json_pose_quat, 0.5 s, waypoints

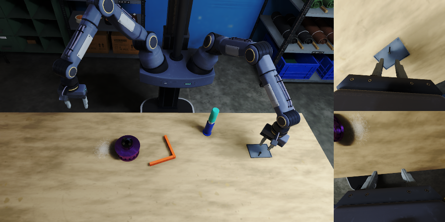R 435 -517 152, 0 0 -100, 0 -100 0, 68. L 609 402 65, -1 0 -100, -66 -75 0, 32. Base. Camera 1146 -197 987, -63 10 -77, 5 100 8
{"right": {"position": [0.435, -0.517, 0.152], "rotation": [0.002, 1.000, 0.000, 0.001], "gripper": 0.068}, "left": {"position": [0.609, 0.402, 0.065], "rotation": [0.000, -0.936, 0.353, 0.005], "gripper": 0.032}, "base": [0.000, 0.000, 0.000]}

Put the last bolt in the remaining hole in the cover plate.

{"right": {"position": [0.436, -0.517, 0.152], "rotation": [-0.001, 1.000, 0.000, 0.003]}, "left": {"position": [0.609, 0.403, 0.048], "rotation": [0.001, -0.936, 0.352, 0.004]}, "base": [0.000, 0.001, 0.000]}
